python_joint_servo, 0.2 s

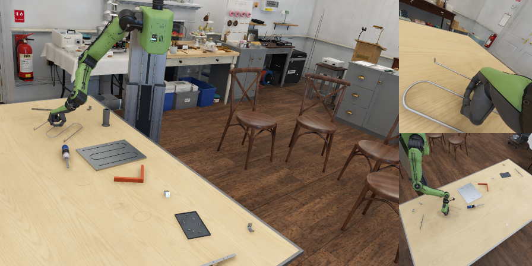R joints -17 38 81 -80 129, 251 -541 778, 12 -11 -99, -50 -87 4, 0, tips 17 41 105, 19 55 108, 7 45 65, -10 42 58. Torso joints 823. Base. Camera 2173 -431 1657, -86 33 -40, 29 94 15
arm.servo_j([-0.295, 0.656, 1.415, -1.392, 2.251])
arm.gripper.move(0.000)
arm.move_thumb(0.017, 0.041, 0.105)
arm.move_index(0.019, 0.055, 0.108)
arm.move_middle(0.007, 0.045, 0.065)
arm.move_ring(-0.010, 0.042, 0.058)
torso.move(0.823)
base.move(0.000, 0.000, 0.000)

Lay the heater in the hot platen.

arm.servo_j([-0.330, 0.677, 1.474, -1.403, 2.285])
arm.move_thumb(0.020, 0.057, 0.094)
arm.move_index(0.022, 0.039, 0.096)
arm.move_middle(0.007, 0.045, 0.064)
arm.move_ring(-0.010, 0.042, 0.057)
